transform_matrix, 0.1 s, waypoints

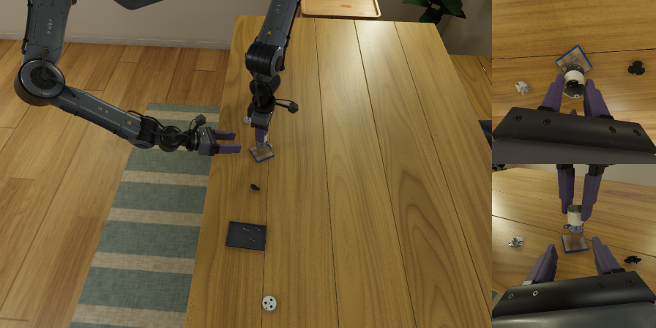R 504 -19 77, 36 88 -32, 93 -30 23, 60. L 541 66 100, 0 0 -100, 60 -80 0, 36. Base. Camera 1091 -375 918, -48 33 -81, 57 82 0
right matrix: -0.103 0.928 0.358 0.504 0.379 -0.296 0.877 -0.019 0.919 0.226 -0.322 0.077; gripper: 0.060
left matrix: 0.799 0.601 -0.002 0.541 0.601 -0.799 -0.003 0.066 -0.003 0.002 -1.000 0.100; gripper: 0.036
base: 0.000 0.000 0.000

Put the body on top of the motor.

right matrix: -0.105 0.927 0.359 0.503 0.383 -0.296 0.875 -0.019 0.918 0.230 -0.324 0.077
left matrix: 0.794 0.608 -0.025 0.543 0.608 -0.794 -0.018 0.066 -0.031 -0.001 -1.000 0.094; gripper: 0.031
base: 0.000 -0.001 0.000
